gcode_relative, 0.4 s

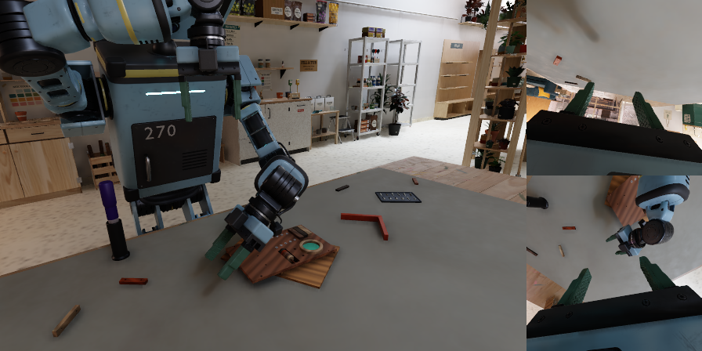R 477 -36 408, 5 -3 -100, 43 90 0, 84. L 527 -75 111, -5 -75 -65, 100 -7 1, 67. Base. Camera 1024 -274 472, -80 51 -31, 55 84 -3

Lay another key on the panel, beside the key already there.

T1 G91 G1 X-18.0 Y-21.9 Z-41.6 A-1.3 B-2.3 C-22.9 S84.0
T2 G91 G1 X-17.6 Y74.1 Z6.3 A8.8 B-0.4 C0.0 S66.6
